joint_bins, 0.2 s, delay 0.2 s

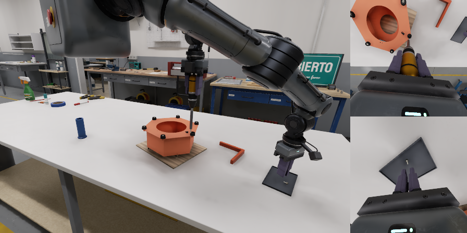R joints 50 45 -66 45 -66 -12 8, 512 -473 802, 2 5 -100, -96 28 0, 9. L joints 114 -16 -111 95 -60 21 37, 338 -143 1078, 0 0 -100, 26 -97 0, 35. Torso joints 519. Base. Camera -178 -644 1221, 61 72 -33, 77 -64 2

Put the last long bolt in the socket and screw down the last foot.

128 124 126 117 132 132 121 26 126 128 126 126 129 128 126 0 128 128 128 128
